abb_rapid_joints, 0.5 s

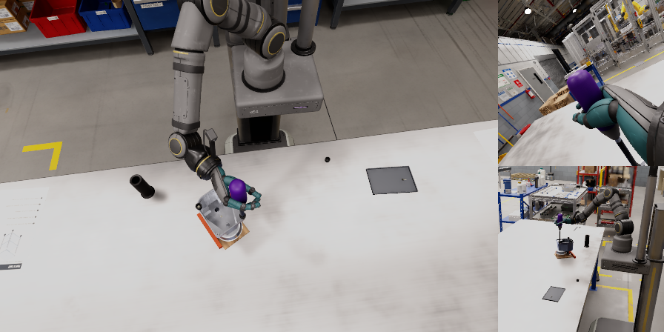R joints 54 38 22 106 88 64 -58, 532 -68 288, 21 96 -19, 98 -21 1, 1, tips 13 40 103, 18 62 104, 3 44 104. Torso joints 577. Base. Camera 757 -80 870, -46 0 -89, 9 100 -4
MoveAbsJ [53.6,37.7,22.3,105.6,87.7,64.4,-58.2], vmax, fine, tool0;
g_MoveTo 0.8;
Set_thumb [13.2,40.0,103.2];
Set_index [17.8,62.5,104.5];
Set_middle [3.4,44.4,104.3];
Set_torso [576.8];
Set_base [0.0,0.0,0.0];

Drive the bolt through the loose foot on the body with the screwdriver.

MoveAbsJ [53.6,38.0,22.2,105.7,87.7,64.2,-58.7], vmax, fine, tool0;
g_MoveTo 0.0;
Set_thumb [13.2,45.5,101.3];
Set_index [17.8,62.5,104.2];
Set_middle [3.3,41.3,103.2];
Set_base [0.0,-0.1,0.0];
